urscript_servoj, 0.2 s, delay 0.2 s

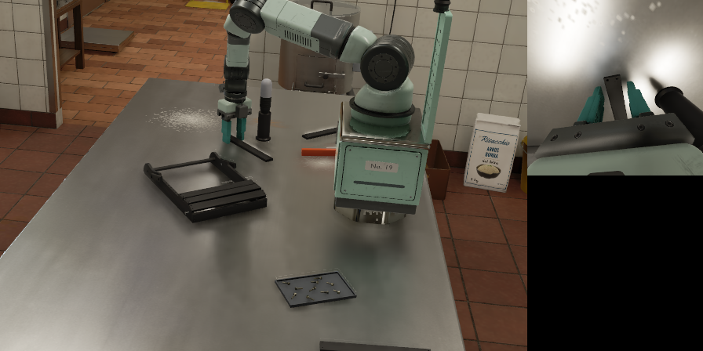R joints 13 73 -39 89 63 43 144, 410 -355 12, 0 0 -100, -72 -70 0, 42. Camera 143 1740 874, 7 -90 -42, -99 -11 6
servoj([0.2197, 1.2657, -0.6856, 1.5618, 1.1027, 0.7442, 2.5153])
rq_move(140)

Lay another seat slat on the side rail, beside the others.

servoj([0.2196, 1.2668, -0.6866, 1.5591, 1.1016, 0.7457, 2.5178])
rq_move(182)
